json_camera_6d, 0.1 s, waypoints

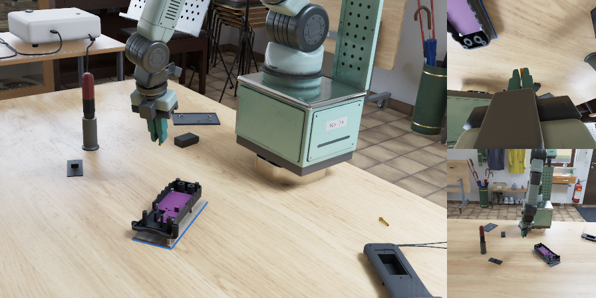R -153 -32 1324, 4 78 63, -93 -19 30, 9. Camera 1405, 6 -91 -40
{"arm": {"position": [-0.153, -0.032, 1.324], "rotation": [-0.353, 0.601, -0.717, -0.935, -0.194, 0.298], "gripper": 0.009}}

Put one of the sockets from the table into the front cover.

{"arm": {"position": [-0.133, 0.000, 1.295], "rotation": [-0.326, 0.713, -0.621, -0.942, -0.186, 0.281], "gripper": 0.000}}
